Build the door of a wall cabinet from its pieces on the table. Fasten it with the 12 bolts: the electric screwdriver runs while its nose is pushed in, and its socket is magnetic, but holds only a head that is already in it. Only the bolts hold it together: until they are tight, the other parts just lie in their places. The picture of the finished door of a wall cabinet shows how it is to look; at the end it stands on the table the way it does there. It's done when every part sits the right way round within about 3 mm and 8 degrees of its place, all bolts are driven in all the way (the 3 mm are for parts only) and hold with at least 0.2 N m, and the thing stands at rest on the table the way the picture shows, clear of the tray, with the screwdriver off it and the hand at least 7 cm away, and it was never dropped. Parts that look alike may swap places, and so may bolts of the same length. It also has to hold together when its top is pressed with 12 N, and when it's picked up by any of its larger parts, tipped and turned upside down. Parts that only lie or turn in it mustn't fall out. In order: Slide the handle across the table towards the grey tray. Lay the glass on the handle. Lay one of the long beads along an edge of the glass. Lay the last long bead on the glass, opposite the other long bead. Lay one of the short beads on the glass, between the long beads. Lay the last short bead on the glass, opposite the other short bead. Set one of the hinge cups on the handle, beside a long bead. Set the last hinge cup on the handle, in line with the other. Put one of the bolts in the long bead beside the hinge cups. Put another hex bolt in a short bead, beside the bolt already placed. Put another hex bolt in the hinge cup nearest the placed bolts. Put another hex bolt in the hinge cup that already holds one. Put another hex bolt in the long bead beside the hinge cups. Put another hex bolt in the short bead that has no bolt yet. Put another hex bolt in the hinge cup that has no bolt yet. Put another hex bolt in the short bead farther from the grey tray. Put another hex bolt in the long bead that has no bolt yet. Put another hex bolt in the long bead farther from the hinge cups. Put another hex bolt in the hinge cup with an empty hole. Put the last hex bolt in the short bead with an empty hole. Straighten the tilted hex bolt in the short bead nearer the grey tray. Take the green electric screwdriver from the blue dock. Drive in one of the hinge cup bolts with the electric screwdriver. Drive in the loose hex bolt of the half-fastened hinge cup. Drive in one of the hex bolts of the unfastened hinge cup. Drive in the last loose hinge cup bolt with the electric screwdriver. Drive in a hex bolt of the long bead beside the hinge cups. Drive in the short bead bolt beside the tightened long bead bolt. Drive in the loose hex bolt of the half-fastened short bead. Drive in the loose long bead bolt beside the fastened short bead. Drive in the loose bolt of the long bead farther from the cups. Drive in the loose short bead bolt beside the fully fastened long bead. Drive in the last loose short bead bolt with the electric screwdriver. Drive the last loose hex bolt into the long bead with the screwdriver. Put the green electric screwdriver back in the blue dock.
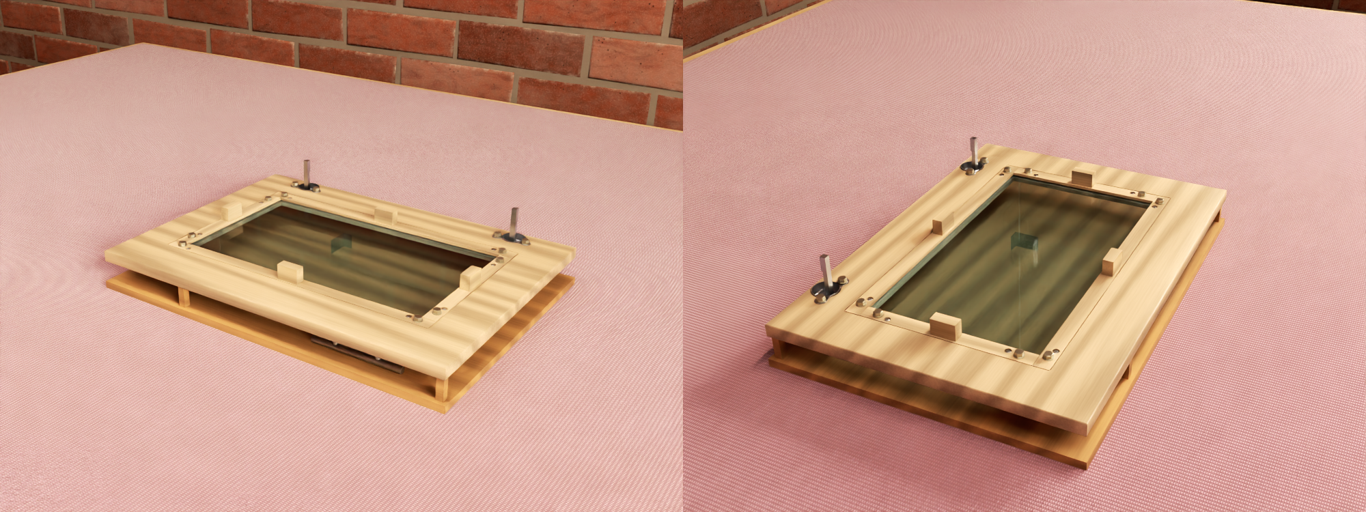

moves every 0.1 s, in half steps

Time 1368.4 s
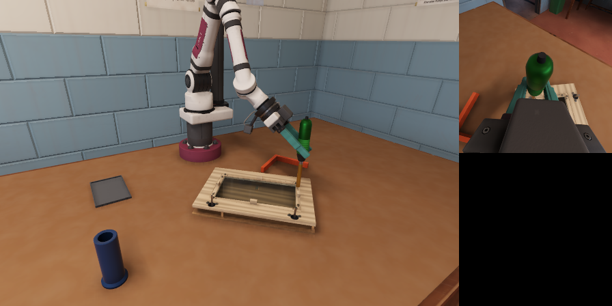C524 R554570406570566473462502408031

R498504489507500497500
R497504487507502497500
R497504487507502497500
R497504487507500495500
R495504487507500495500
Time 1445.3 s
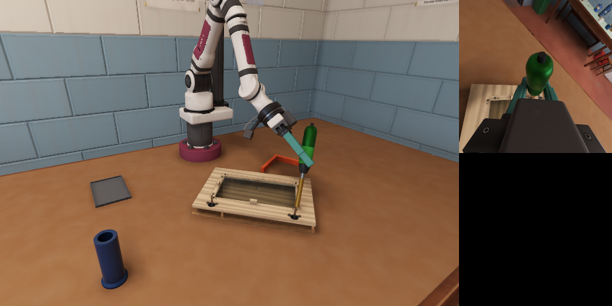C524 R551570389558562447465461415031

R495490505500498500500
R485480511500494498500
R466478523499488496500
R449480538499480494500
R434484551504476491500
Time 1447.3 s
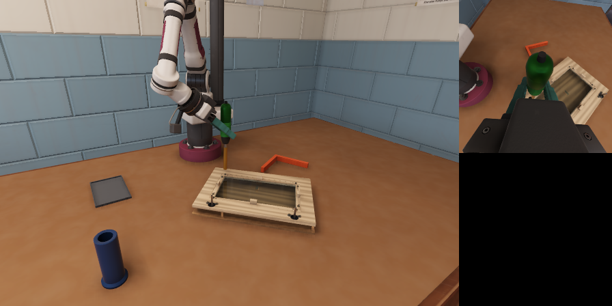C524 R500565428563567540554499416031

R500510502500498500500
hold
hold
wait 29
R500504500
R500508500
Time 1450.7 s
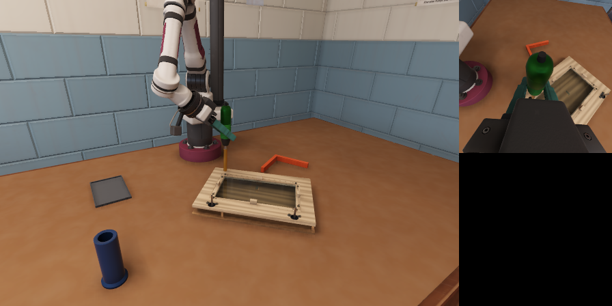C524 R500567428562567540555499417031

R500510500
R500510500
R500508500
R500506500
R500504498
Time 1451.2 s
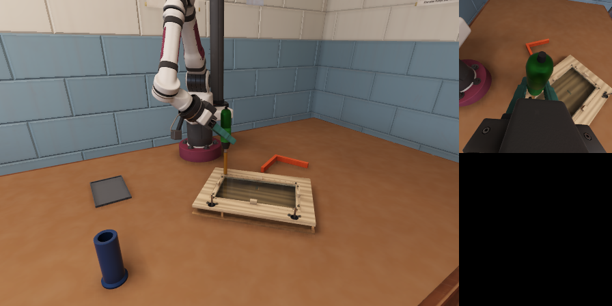C524 R500569428562567541555499417031

R500504498
R500506500
R500506500
R500506500
hold
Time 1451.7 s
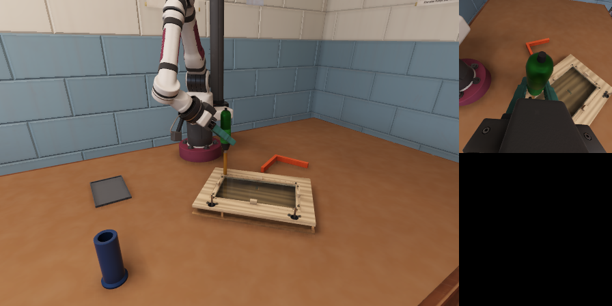C524 R500570428562567541555499417031

R502506500
hold
hold
R502504500
R502506500
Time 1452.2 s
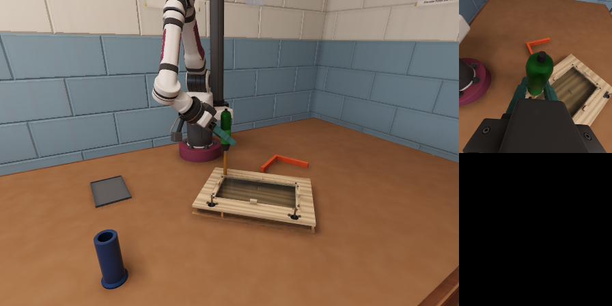C524 R500571428562567541555499417031

hold
hold
hold
R500504500
hold
hold
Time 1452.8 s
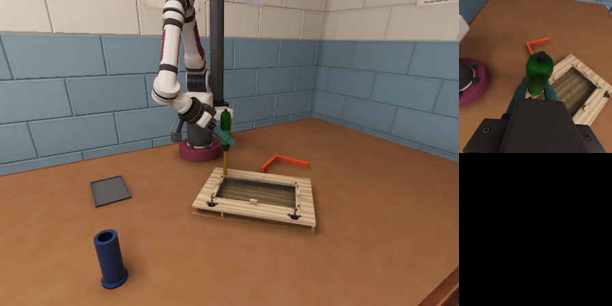C524 R500571428562567541555499417031

hold
hold
hold
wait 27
R502502498
R505502497502500502500
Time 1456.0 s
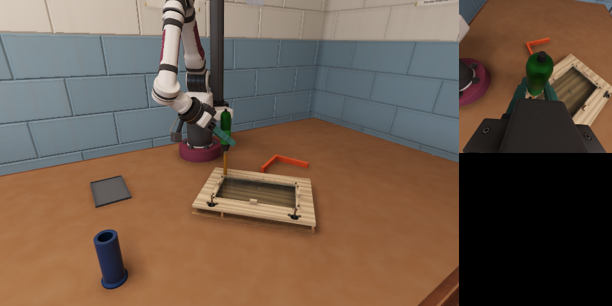C524 R500571428562567541555499417031

R505502495503500503500
R505502495503500503500
R506502493503502503500
R506504491505502503500
R506504489507500504500
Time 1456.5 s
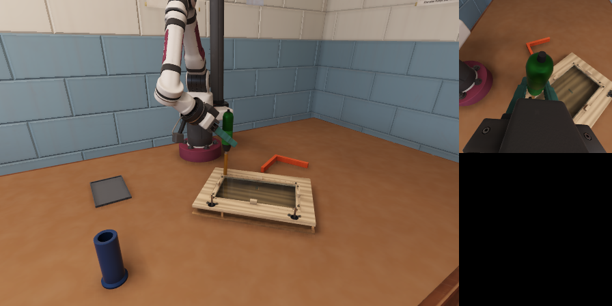C524 R501571426559567545555506417031

R508504490507500506500
R508504492507502506500
R508504492507502506500
R506504489507502506500
R506506489507500504500
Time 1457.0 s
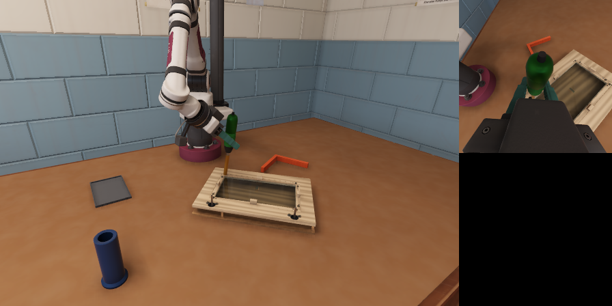C524 R503571424555566551554517418031

R508506490507500506500
R510506490507500506500
R508506490507502506500
R508506490505502503500
R508506490505502503500
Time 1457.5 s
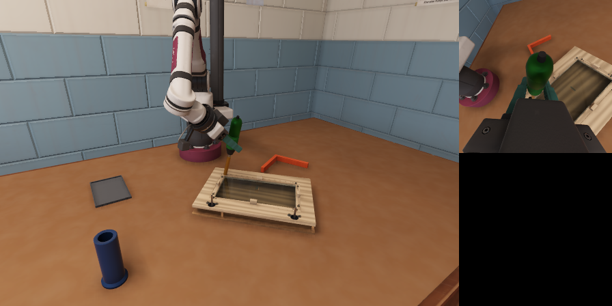C524 R505571421551564557553528420031

R508506490505500503500
R508506492505500503500
R506506493505502503500
R505506495503502503500
R505506495502502500500
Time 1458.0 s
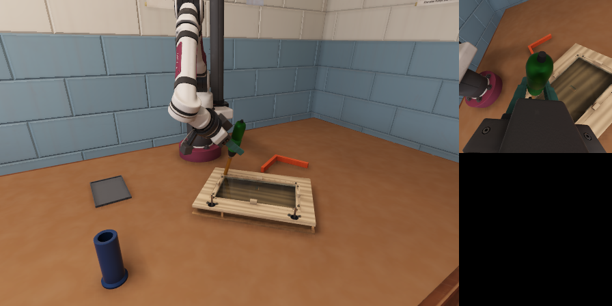C524 R506572419548562561552537422031

R503504497502500500500
R502504498
hold
R500502502
R500500500
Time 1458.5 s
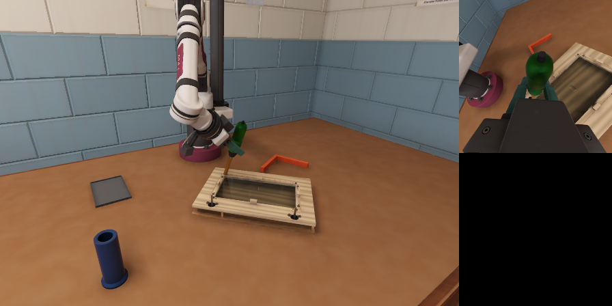C524 R506572419547562563551539423031

hold
R502500500
R502498500
R500498500
R500496498
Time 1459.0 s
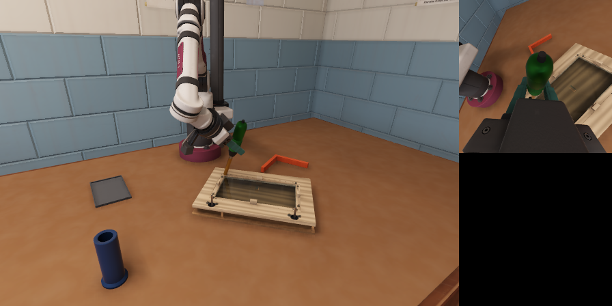C524 R506572419547562562551538423031

R500494498
R500494498
R500494498
hold
hold
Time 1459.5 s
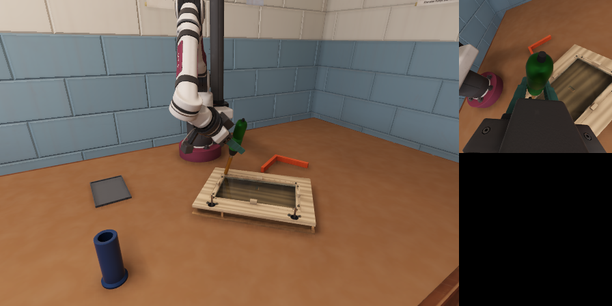C524 R507571418548562562551538423031

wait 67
R499488494498500498500
R495478485495502497500
R485476468490502492500
R473480453483502486500
R464484439475502482500
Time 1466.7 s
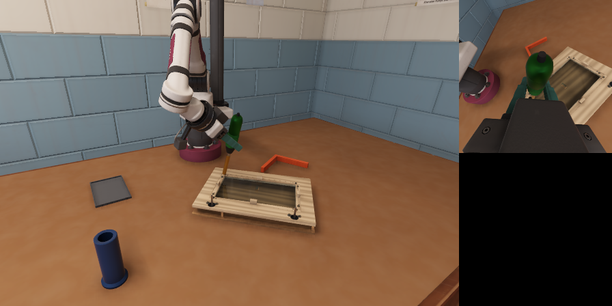C524 R503567412552564557552528420031

R460486430471502481500
R461490434473500482500
R466496441476498487500
R474502458482498490500
R484506472487498493500
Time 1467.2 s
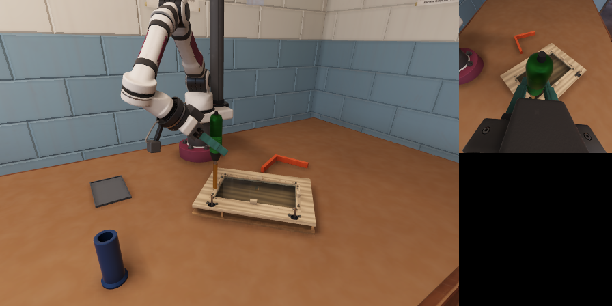C524 R494564397561566544555504417031

R491508486
R497510495
hold
R500502500
hold
hold
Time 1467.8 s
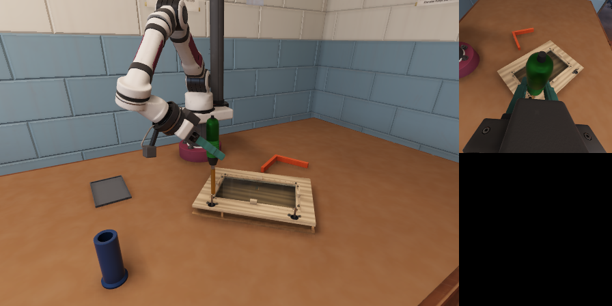C524 R493567395562567541555500417031

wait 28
R500502500
R500506500
R500510500
R500510500
R500508500
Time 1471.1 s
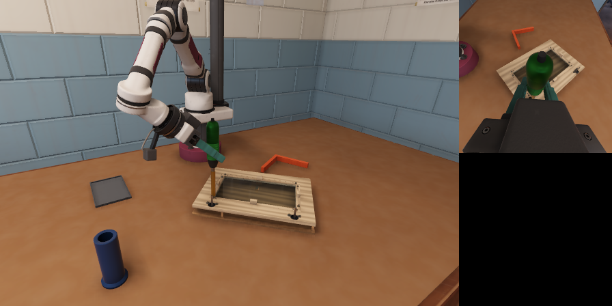C524 R493569395562567541555500417031

R500506500498500500500
R500504500
R500504500
R500504498
R500504498
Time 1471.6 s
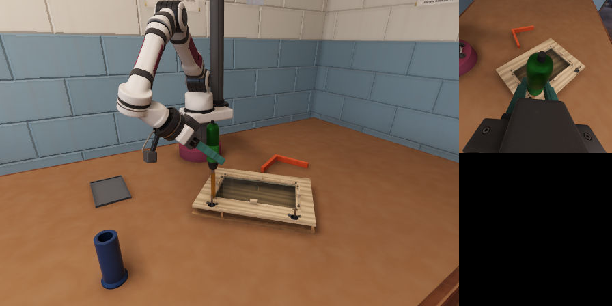C524 R493570395562567541556500417031

R500506500
R500506500
R500506500
hold
R502504498
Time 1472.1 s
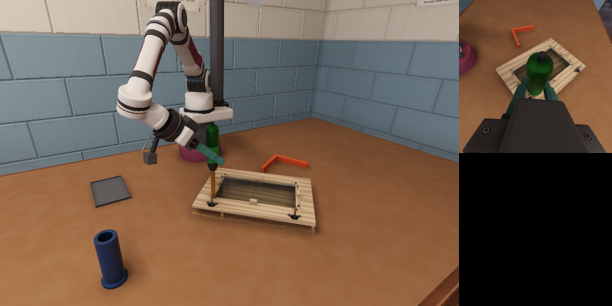C524 R493570395562567541556499417031

hold
R500504498
hold
hold
R502504500
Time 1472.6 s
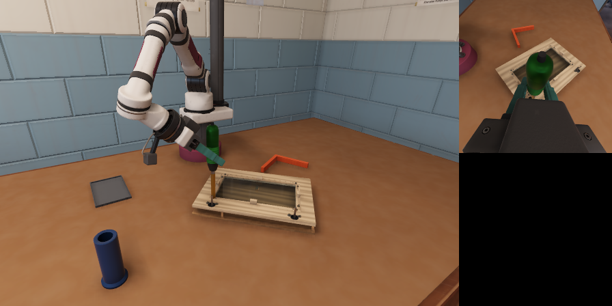C524 R493571395562567541556500417031

hold
hold
hold
hold
hold
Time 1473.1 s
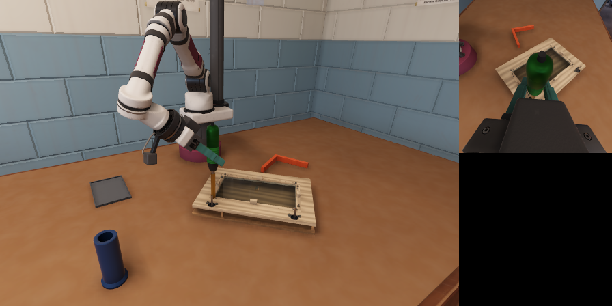C524 R493571395562567541555500417031

hold
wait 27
R500502502
R499502504
R499502506496500499500
R498504508495500497500
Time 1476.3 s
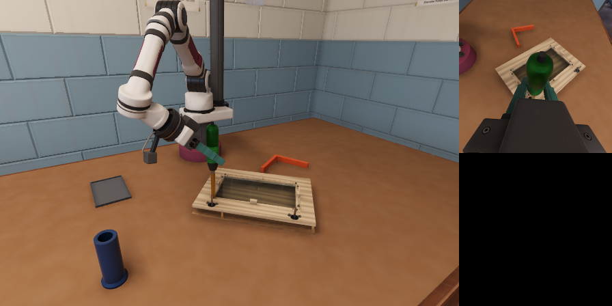C524 R492571395562567540555498417031

R496504509495500497500
R496502509493500494500
R494502511493500494500
R494504511493500494500
R494504511493500494500
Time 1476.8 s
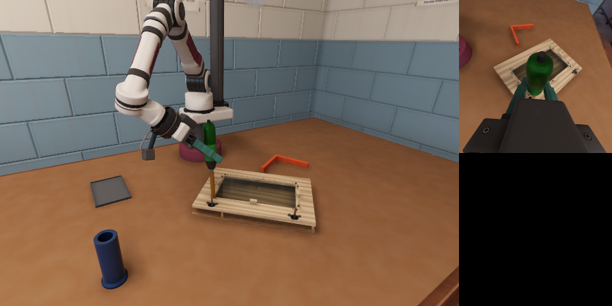C524 R491571398566567534555488417031

R494504511493500494500
R493504513493500494500
R493504513493498494500
R493504513493498494500
R495506511493498496500
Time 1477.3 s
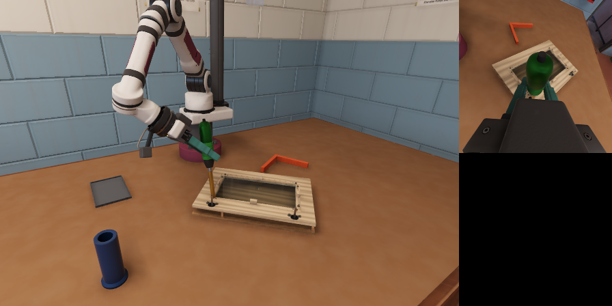C524 R489571400570565528553477419031

R495506511493498496500
R494506511493500494500
R494508511493500494500
R494508511493498494500
R494506509495498495500
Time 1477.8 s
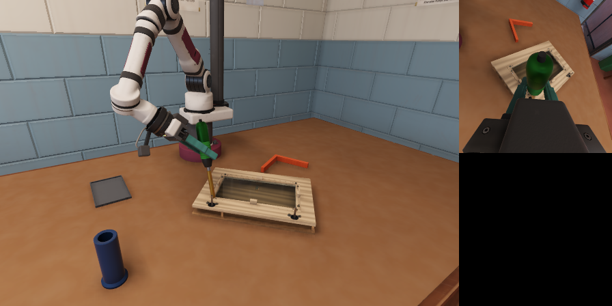C524 R488572403574563522552466421031

R496506507495500497500
R498506508497500497500
R499504506498500498500
R499504504498498500500
R500504502500498500500
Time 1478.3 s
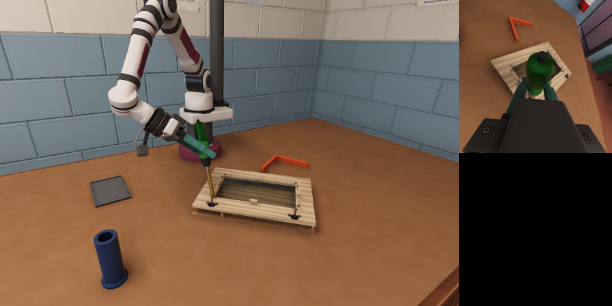C524 R487572404576562519551461423031

hold
R502502500
R502500500
R500500500
R500500500
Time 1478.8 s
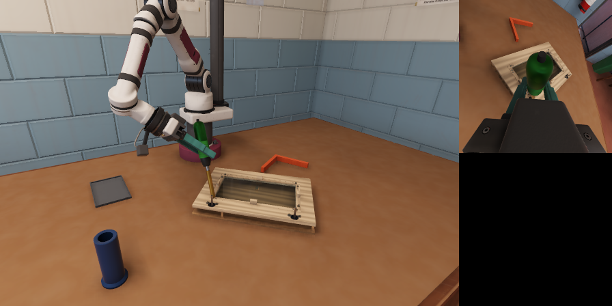C524 R487572404576562519551461423031

R500498500
R500498502
R500496502
R499494504
R498492502
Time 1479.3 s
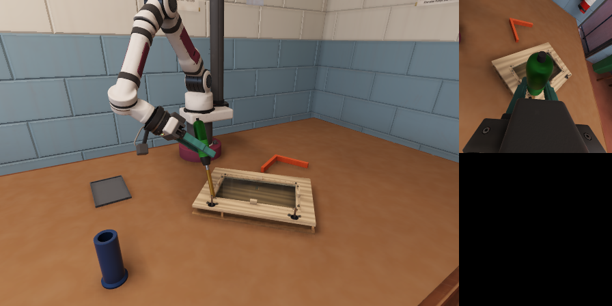C524 R487571404576562519551462423031

hold
hold
hold
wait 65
R498492498500502500500
R494480490500506502500
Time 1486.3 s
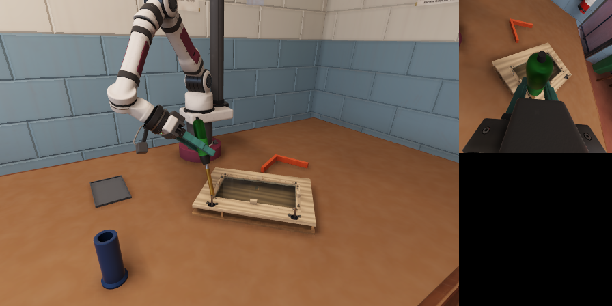C524 R486570404576562519551462423031

R485470474503516507500
R474464451504528511500
R466464431507538514500
R463466418510546512500
R460468413510548510500
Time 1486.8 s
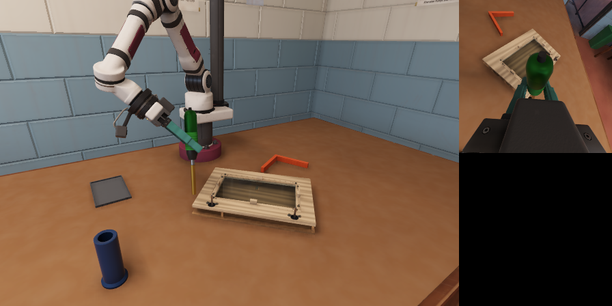C524 R479562390572569502531470410031

R454470410508550508500
R452472410509552504500
R456474412510552502500
R456476411510552500500
R454476410511552496500
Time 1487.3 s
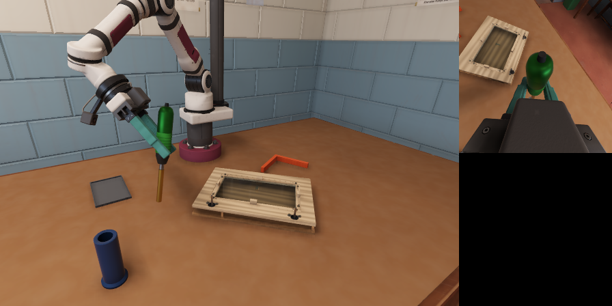C524 R467555367565573478489481403031

R452478410510552492500
R452478412508552492500
R452480410506552489500
R451480405505550487500
R452490410505548485500
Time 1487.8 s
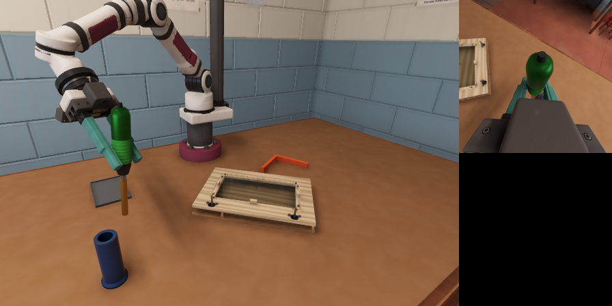C524 R455550346557571459449491415031

R456508421503544484500
R467536444503532488500
R484568472
R495578493
R500566500498502500500
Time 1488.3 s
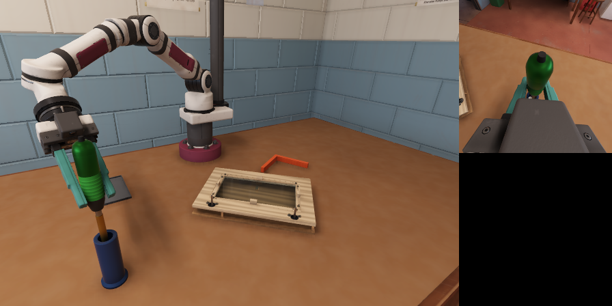C524 R447559331551567447428500431031

R500542502
R500518502
R500504500
hold
hold
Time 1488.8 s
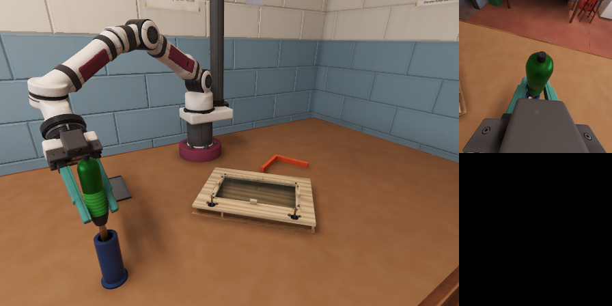C524 R447567331551567446427500431031

hold
R500504502
R500516502
R500526502
R500530500
R500528500
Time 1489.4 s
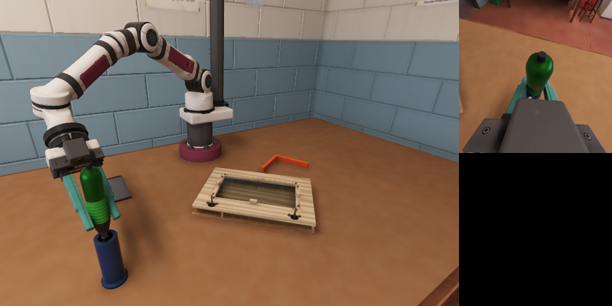C524 R447572332551567446427500431031

R502524500
R500520502
R500514502
R500508502
R500506500
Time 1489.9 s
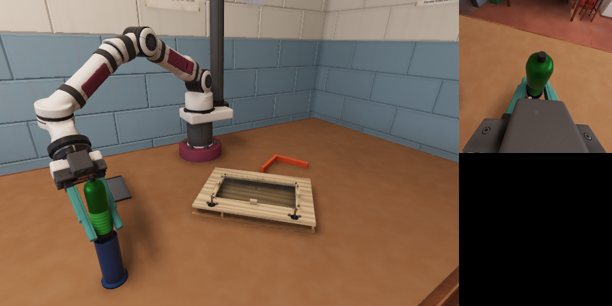C524 R447577332551567446427500431031

hold
hold
hold
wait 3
R500500500500500500523
hold
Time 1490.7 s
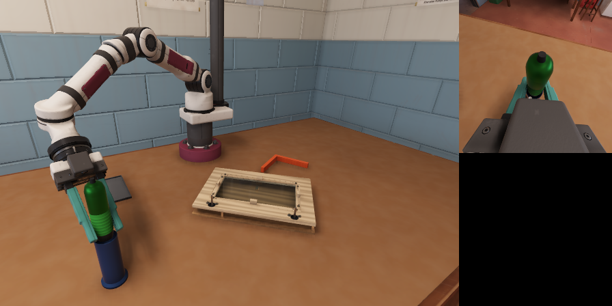C524 R447577332551567446427500431031

hold
hold
hold
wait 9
R497498505
R489496512
